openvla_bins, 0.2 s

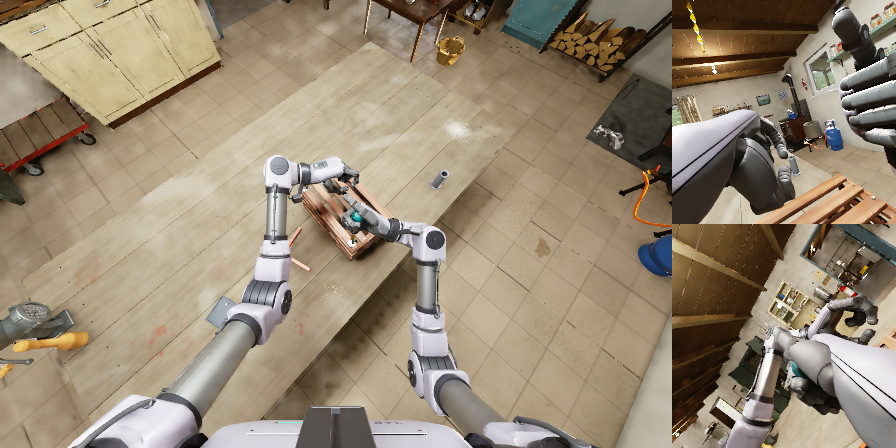R 1 9 555, -89 37 -28, -44 -87 23, 0, tips 68 94 80, 21 32 67, 5 29 60, -10 27 57, -27 39 70. L 47 -112 685, 65 37 66, -72 59 38, 1, tips 16 -35 108, 22 -59 109, 5 -43 74, -11 -40 66, -27 -37 59. Base. Head 0 69. Camera 869, 0 -36 -93

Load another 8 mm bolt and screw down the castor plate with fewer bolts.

127 129 130 128 128 128 1 128 128 128 128 128 128 128 128 128 128 128 128 128 128 128 124 131 129 129 127 129 3 128 128 128 128 129 128 128 128 128 128 128 128 128 128 128 128 128 128 128 128
